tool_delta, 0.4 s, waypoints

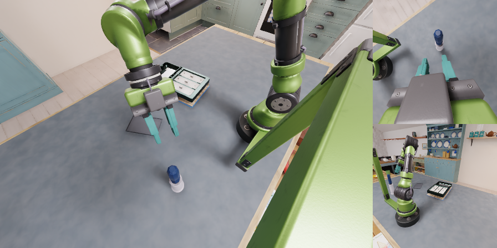R -50 285 158, 23 86 -46, -90 1 -44, 35. Camera 533, 0 84 55, 100 0 0

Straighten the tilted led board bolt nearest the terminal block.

R422457478490492527487
